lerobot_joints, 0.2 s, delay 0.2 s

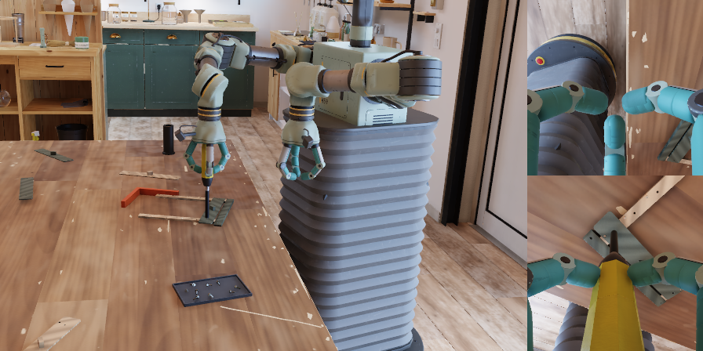R joints 99 -2 -106 73 -104 91 -29, 522 76 139, 2 0 -100, -26 -96 -1, 25, tips 0 -21 132, 18 9 132, -17 9 132. L joints 117 62 -116 131 -112 97 49, 367 291 176, 0 0 -100, 97 22 0, 14, tips 0 15 133, 13 -8 133, -13 -8 133. Torso joints 316. Base. Camera 1088 1594 644, -41 -86 -30, -91 42 4
{"right_j1.pos": 99.5, "right_j2.pos": -1.6, "right_j3.pos": -106.2, "right_j4.pos": 73.5, "right_j5.pos": -104.3, "right_j6.pos": 91.2, "right_j7.pos": -29.3, "right_grip.pos": 17, "right_thumb_x.pos": 0.0, "right_thumb_y.pos": -21.2, "right_thumb_z.pos": 131.9, "right_index_x.pos": 18.2, "right_index_y.pos": 9.0, "right_index_z.pos": 132.4, "right_middle_x.pos": -17.5, "right_middle_y.pos": 8.8, "right_middle_z.pos": 132.4, "left_j1.pos": 116.6, "left_j2.pos": 62.0, "left_j3.pos": -115.8, "left_j4.pos": 130.7, "left_j5.pos": -111.6, "left_j6.pos": 96.6, "left_j7.pos": 49.0, "left_grip.pos": 10, "left_thumb_x.pos": 0.0, "left_thumb_y.pos": 15.2, "left_thumb_z.pos": 133.0, "left_index_x.pos": 13.2, "left_index_y.pos": -7.8, "left_index_z.pos": 132.9, "left_middle_x.pos": -13.0, "left_middle_y.pos": -7.8, "left_middle_z.pos": 132.6, "t1.pos": 315.7, "forward.pos": 0.0, "left.pos": 0.0, "turn_left.pos": 0.0}

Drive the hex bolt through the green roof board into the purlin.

{"right_j1.pos": 98.4, "right_j2.pos": -1.6, "right_j3.pos": -106.6, "right_j4.pos": 73.6, "right_j5.pos": -104.9, "right_j6.pos": 90.2, "right_j7.pos": -28.7, "right_grip.pos": 7, "right_thumb_x.pos": 0.0, "right_thumb_y.pos": -9.2, "right_thumb_z.pos": 123.9, "right_index_x.pos": 6.8, "right_index_y.pos": 0.4, "right_index_z.pos": 124.4, "right_middle_x.pos": -6.5, "right_middle_y.pos": -1.2, "right_middle_z.pos": 123.4, "left_j1.pos": 116.5, "left_j2.pos": 62.0, "left_j3.pos": -115.8, "left_j4.pos": 130.6, "left_j5.pos": -111.5, "left_j6.pos": 96.5, "left_j7.pos": 49.0, "left_grip.pos": 10, "left_thumb_x.pos": 0.0, "left_thumb_y.pos": 15.2, "left_thumb_z.pos": 133.0, "left_index_x.pos": 13.2, "left_index_y.pos": -7.8, "left_index_z.pos": 132.9, "left_middle_x.pos": -13.0, "left_middle_y.pos": -7.8, "left_middle_z.pos": 132.6, "t1.pos": 315.8, "forward.pos": 0.0, "left.pos": 0.0, "turn_left.pos": 0.0}
